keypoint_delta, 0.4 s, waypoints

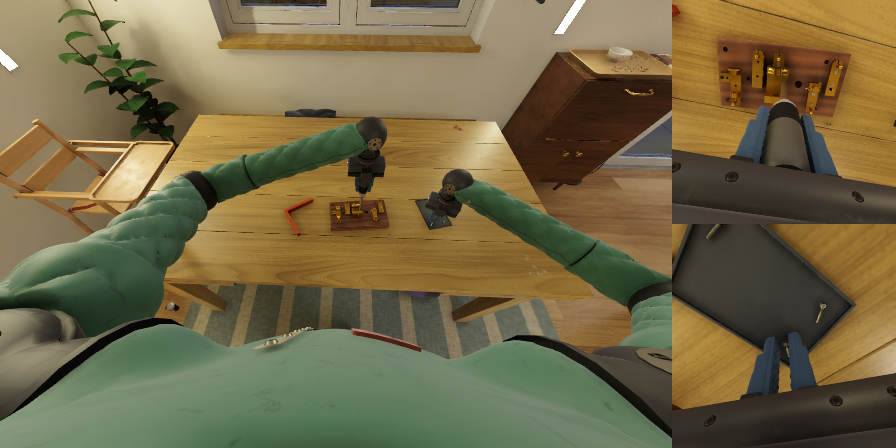R 386 741 493, 0 100 -1, 88 -1 -47, 12. L 92 583 522, 1 100 0, 100 -1 -5, 31. Camera 763, 0 84 54, 100 0 0

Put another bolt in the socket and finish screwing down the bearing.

R500509500 L500504500490500500510499499
